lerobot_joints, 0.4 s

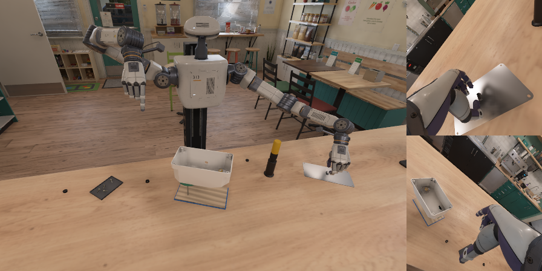R joints -2 124 26 113 108 -64 38, 474 -324 384, 0 0 -100, 100 0 0, 72, tips 15 -12 123, 15 105 124, 6 44 74, -10 40 66, -22 39 60. L joints 51 48 -28 48 80 -70 -52, 645 504 25, 0 0 -100, -84 54 0, 19, tips 17 -23 106, 17 -70 107, 6 -43 75, -10 -40 66, -21 -39 59. Torso joints 605. Base. Camera 1192 -284 687, -81 22 -55, 25 97 2
{"right_j1.pos": -2.3, "right_j2.pos": 123.7, "right_j3.pos": 25.9, "right_j4.pos": 113.5, "right_j5.pos": 108.0, "right_j6.pos": -64.2, "right_j7.pos": 38.1, "right_grip.pos": 75, "right_thumb_x.pos": 15.1, "right_thumb_y.pos": -12.3, "right_thumb_z.pos": 123.0, "right_index_x.pos": 15.0, "right_index_y.pos": 105.4, "right_index_z.pos": 123.7, "right_middle_x.pos": 6.0, "right_middle_y.pos": 43.9, "right_middle_z.pos": 74.1, "right_ring_x.pos": -9.8, "right_ring_y.pos": 39.8, "right_ring_z.pos": 66.2, "right_little_x.pos": -21.5, "right_little_y.pos": 38.7, "right_little_z.pos": 59.5, "left_j1.pos": 50.6, "left_j2.pos": 48.3, "left_j3.pos": -27.7, "left_j4.pos": 48.3, "left_j5.pos": 79.8, "left_j6.pos": -69.7, "left_j7.pos": -52.4, "left_grip.pos": 20, "left_thumb_x.pos": 17.0, "left_thumb_y.pos": -23.0, "left_thumb_z.pos": 106.3, "left_index_x.pos": 16.9, "left_index_y.pos": -70.5, "left_index_z.pos": 107.5, "left_middle_x.pos": 6.5, "left_middle_y.pos": -43.5, "left_middle_z.pos": 74.7, "left_ring_x.pos": -9.6, "left_ring_y.pos": -40.2, "left_ring_z.pos": 66.2, "left_little_x.pos": -21.2, "left_little_y.pos": -39.4, "left_little_z.pos": 59.3, "t1.pos": 605.3, "forward.pos": 0.0, "left.pos": 0.0, "turn_left.pos": 0.0}

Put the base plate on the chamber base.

{"right_j1.pos": -2.3, "right_j2.pos": 123.7, "right_j3.pos": 25.9, "right_j4.pos": 113.5, "right_j5.pos": 108.0, "right_j6.pos": -64.2, "right_j7.pos": 38.1, "right_grip.pos": 75, "right_thumb_x.pos": 14.9, "right_thumb_y.pos": -11.9, "right_thumb_z.pos": 123.1, "right_index_x.pos": 14.8, "right_index_y.pos": 105.7, "right_index_z.pos": 124.2, "right_middle_x.pos": 6.0, "right_middle_y.pos": 43.9, "right_middle_z.pos": 74.0, "right_ring_x.pos": -9.8, "right_ring_y.pos": 39.9, "right_ring_z.pos": 66.0, "right_little_x.pos": -21.4, "right_little_y.pos": 38.6, "right_little_z.pos": 59.4, "left_j1.pos": 50.2, "left_j2.pos": 48.4, "left_j3.pos": -27.6, "left_j4.pos": 48.5, "left_j5.pos": 79.8, "left_j6.pos": -69.5, "left_j7.pos": -52.4, "left_grip.pos": 16, "left_thumb_x.pos": 17.0, "left_thumb_y.pos": -26.0, "left_thumb_z.pos": 105.3, "left_index_x.pos": 16.9, "left_index_y.pos": -67.5, "left_index_z.pos": 106.4, "left_middle_x.pos": 6.5, "left_middle_y.pos": -43.5, "left_middle_z.pos": 72.7, "left_ring_x.pos": -9.6, "left_ring_y.pos": -40.2, "left_ring_z.pos": 65.2, "left_little_x.pos": -21.3, "left_little_y.pos": -39.4, "left_little_z.pos": 58.3, "t1.pos": 605.3, "forward.pos": 0.0, "left.pos": 0.0, "turn_left.pos": 0.0}
